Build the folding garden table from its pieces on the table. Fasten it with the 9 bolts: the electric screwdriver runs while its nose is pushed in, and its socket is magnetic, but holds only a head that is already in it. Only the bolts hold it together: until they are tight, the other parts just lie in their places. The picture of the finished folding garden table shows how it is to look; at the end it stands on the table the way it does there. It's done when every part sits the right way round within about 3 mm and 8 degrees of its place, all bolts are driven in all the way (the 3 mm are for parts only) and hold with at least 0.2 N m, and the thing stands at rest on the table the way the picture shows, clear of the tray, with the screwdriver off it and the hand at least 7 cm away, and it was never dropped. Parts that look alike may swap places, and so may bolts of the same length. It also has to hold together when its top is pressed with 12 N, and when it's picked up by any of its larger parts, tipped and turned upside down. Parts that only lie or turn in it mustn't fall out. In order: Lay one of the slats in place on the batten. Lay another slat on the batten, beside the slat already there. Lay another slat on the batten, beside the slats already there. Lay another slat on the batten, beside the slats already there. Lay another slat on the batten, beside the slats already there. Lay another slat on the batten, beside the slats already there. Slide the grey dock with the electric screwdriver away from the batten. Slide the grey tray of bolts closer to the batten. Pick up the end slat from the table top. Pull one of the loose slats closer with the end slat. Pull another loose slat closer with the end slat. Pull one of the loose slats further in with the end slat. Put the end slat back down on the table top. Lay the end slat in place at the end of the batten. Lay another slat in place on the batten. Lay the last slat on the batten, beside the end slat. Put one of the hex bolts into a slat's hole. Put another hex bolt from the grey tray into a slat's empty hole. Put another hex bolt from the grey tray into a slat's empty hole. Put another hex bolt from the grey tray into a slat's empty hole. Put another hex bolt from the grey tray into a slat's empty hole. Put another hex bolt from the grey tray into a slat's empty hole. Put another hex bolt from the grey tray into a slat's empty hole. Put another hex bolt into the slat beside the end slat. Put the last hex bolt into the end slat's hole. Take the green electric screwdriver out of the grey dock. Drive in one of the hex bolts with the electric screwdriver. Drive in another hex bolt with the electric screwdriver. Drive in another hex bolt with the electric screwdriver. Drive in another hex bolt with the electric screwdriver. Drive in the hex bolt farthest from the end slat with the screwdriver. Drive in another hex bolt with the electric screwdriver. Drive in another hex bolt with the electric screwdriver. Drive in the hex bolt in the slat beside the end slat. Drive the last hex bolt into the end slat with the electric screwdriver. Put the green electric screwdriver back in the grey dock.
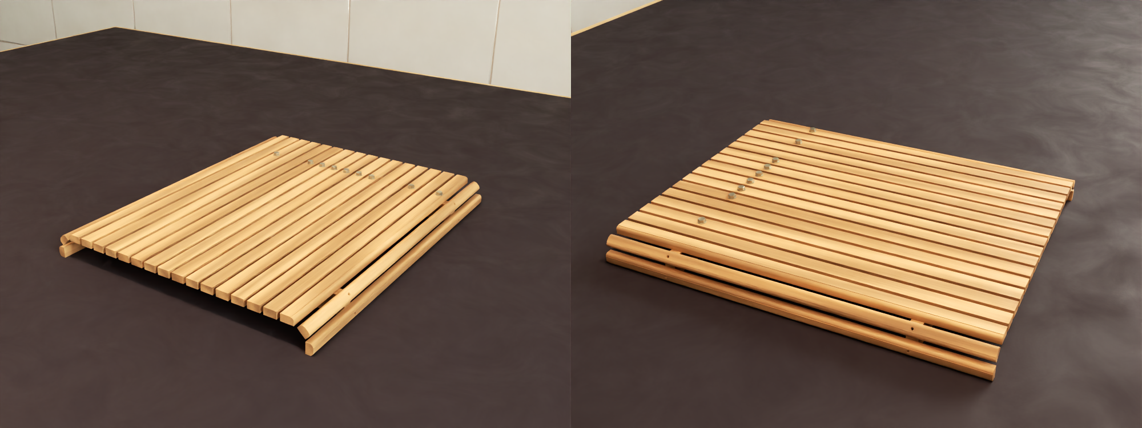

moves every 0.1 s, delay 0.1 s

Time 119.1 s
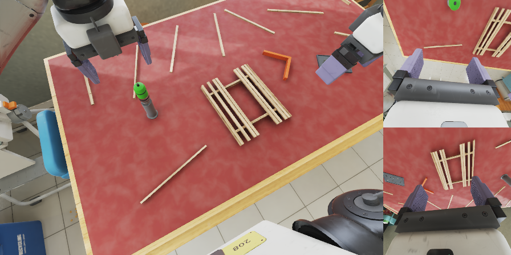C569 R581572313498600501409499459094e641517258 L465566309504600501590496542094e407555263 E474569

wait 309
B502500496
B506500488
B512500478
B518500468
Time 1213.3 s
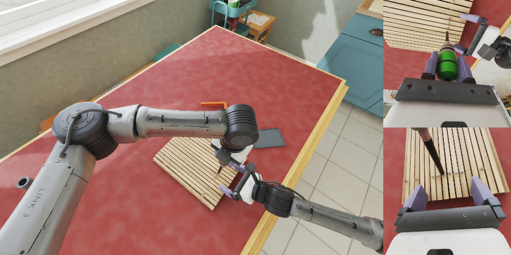C557 R533659296435554553564502577094e633613236 L524622301503600497578496437037e442576297 E500558

hold
hold
L499500500
hold
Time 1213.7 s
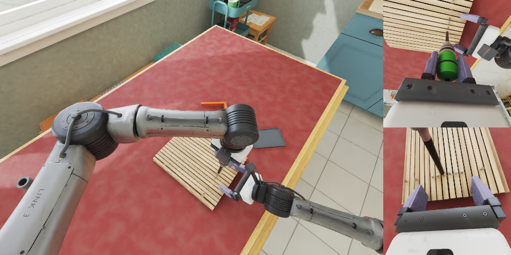C557 R533659296435554553564502577094e633613236 L524622301503600497578496437037e442576297 E500558

L500501500
L500502500
L500502500
L500502500
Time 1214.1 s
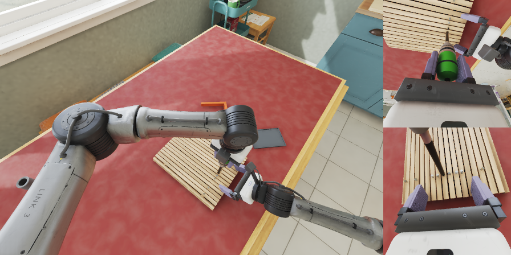C557 R533659296435555553564502577094e633613236 L523623301503600497578496437037e442577297 E500558

hold
hold
L501501500
L502501500
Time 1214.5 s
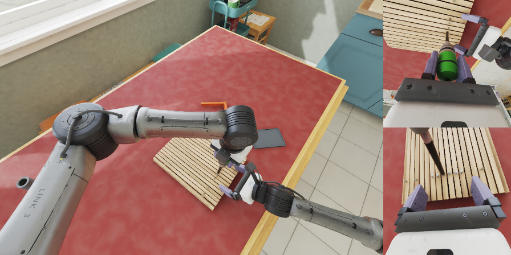C557 R533659296435554553564502577094e633613236 L523623301502600498578497437037e442577297 E500558

hold
L502502500
hold
hold
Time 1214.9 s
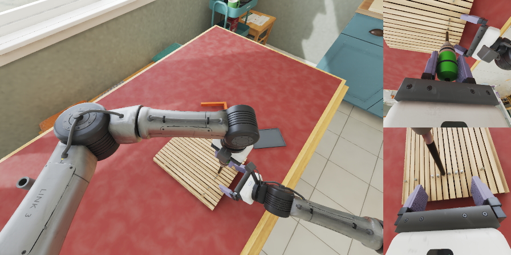C557 R533659296435554553564502577094e633613236 L524623301502600497578497437037e443577297 E500558

L499501499
L498501499
hold
hold
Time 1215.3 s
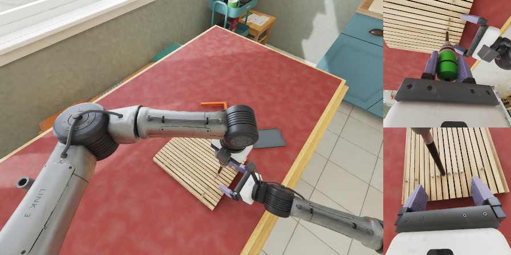C557 R533659296435554553564502577094e633613236 L524623301503600497578496437037e442577297 E500558

L500502500
hold
hold
hold
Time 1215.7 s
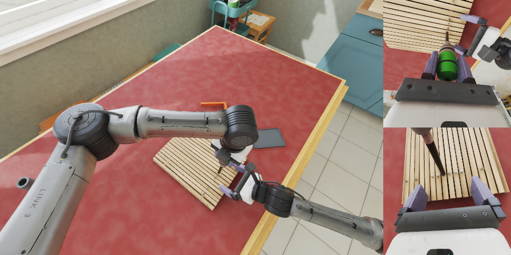C557 R533659296435554553564502577094e633613236 L524623301503600497578496437037e442577297 E500558

hold
hold
hold
hold
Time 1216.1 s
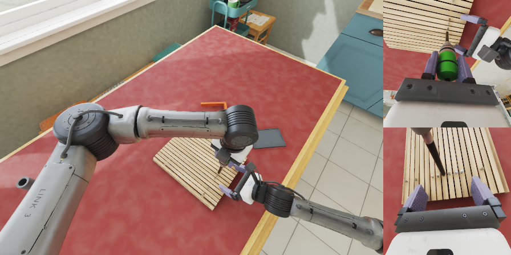C557 R533659296435555553564502577094e633613236 L524623301503600497578496437037e442577297 E500558

hold
hold
hold
hold
hold
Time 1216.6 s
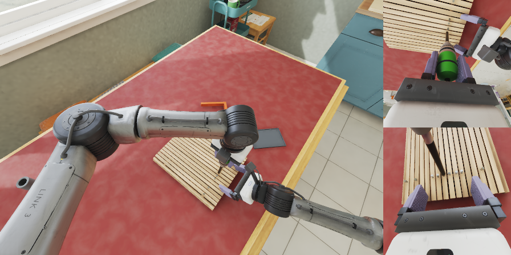C557 R533659296435555553564502577094e633613236 L524623301503600497578496437037e442577297 E500558

hold
hold
hold
L499502499500506500500
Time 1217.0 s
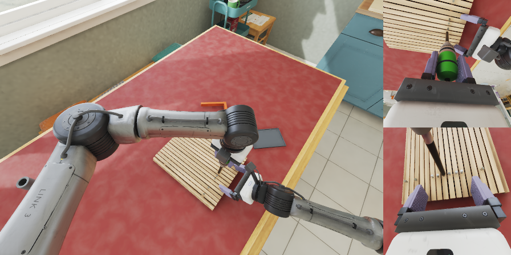C557 R533659296435555553564502577094e633613236 L524623301503600497578496437037e442577297 E500558

L499502499500514500500
L499501499500520500500
L500501499500523501500
L500502499500524501500
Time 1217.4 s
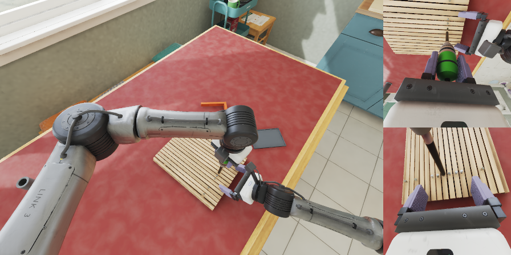C557 R533659296435555553564502577094e633613236 L524623301503600497566496425037e442577297 E500558

L500502499499523501500
L499502499499516500500
L500501498500508500500
L500501498500501500500
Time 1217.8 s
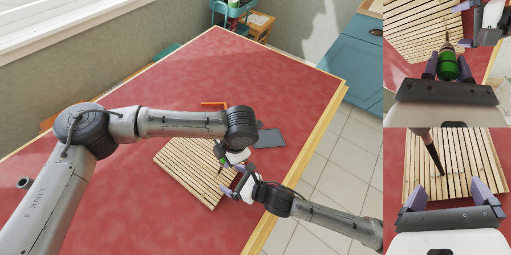C557 R533659296435555553564502577094e633613236 L524623301501600496541496409037e442577297 E500558

L500501499500498500500
L500501500500491500500
L500501501500484500500
L500501501500479500500
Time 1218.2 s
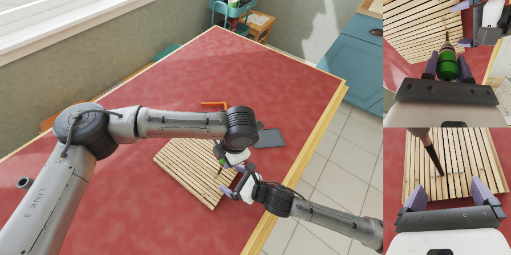C557 R533659296435554553564502577094e633613236 L524623301501600496544496410037e442577297 E500558

L500501502500476500500
L499501502501477500500
L499501502501480500500
L499500500500488500500
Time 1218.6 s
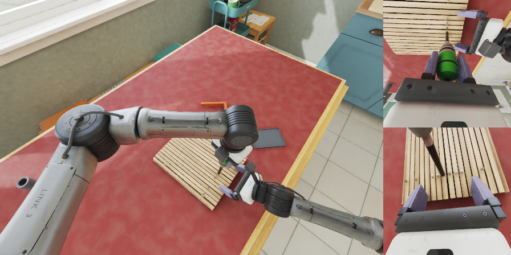C557 R533659296435555553564502577094e633613236 L524624301503600497570496429037e442578297 E500558

L500500500500495501500
hold
hold
hold
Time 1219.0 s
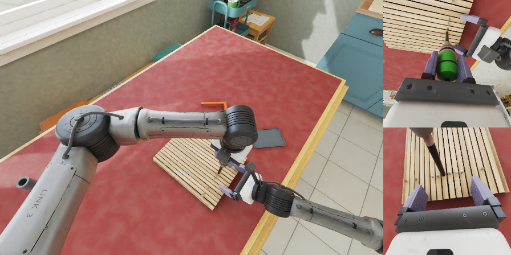C557 R533659296435555553564502577094e633613236 L524624301503600497578496437037e442579297 E500558

hold
hold
hold
hold
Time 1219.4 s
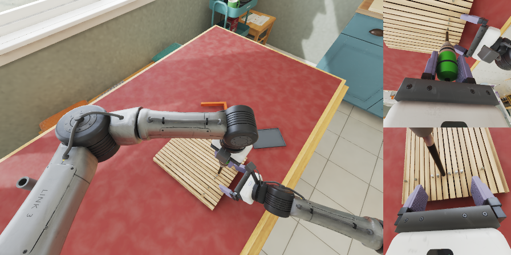C557 R533659296435555553564502577094e633613237 L524624301503600497578496437037e442579297 E500558

hold
hold
hold
hold
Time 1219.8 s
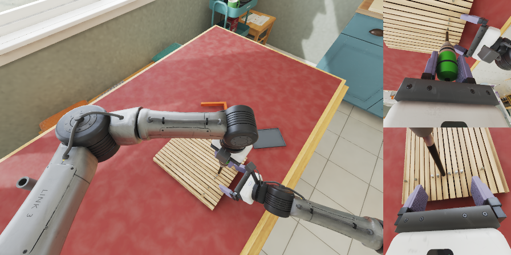C557 R533659296435555553564502577094e633613236 L524624301503600497578496437037e442579297 E500558

hold
hold
hold
hold
